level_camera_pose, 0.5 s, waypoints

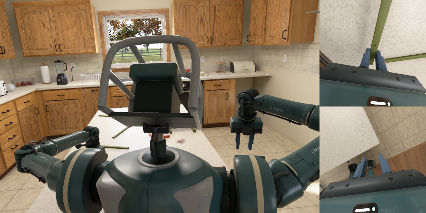R 318 399 811, 3 99 17, 98 0 -19, 36. L -348 587 981, 0 100 0, 52 0 86, 17. Base. Camera 662, -1 26 97, 100 5 0
R579600453503599517598500481036 L413647495500600500552500586017 B500500500

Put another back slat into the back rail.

L445625490501600508589496545000
